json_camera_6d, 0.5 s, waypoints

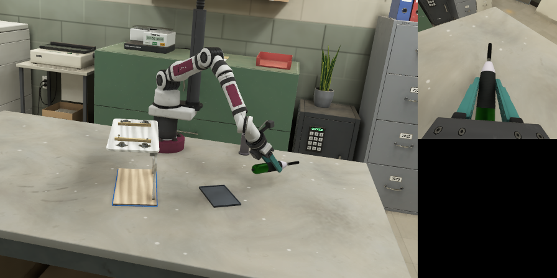R 240 101 1668, 49 61 62, 58 30 -76, 35. Camera 669, 9 -94 -32
{"arm": {"position": [0.240, 0.101, 1.668], "rotation": [0.652, -0.730, 0.202, 0.575, 0.303, -0.759], "gripper": 0.035}}

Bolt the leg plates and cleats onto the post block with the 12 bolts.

{"arm": {"position": [0.191, 0.070, 1.600], "rotation": [0.653, -0.589, 0.476, 0.710, 0.258, -0.655], "gripper": 0.000}}
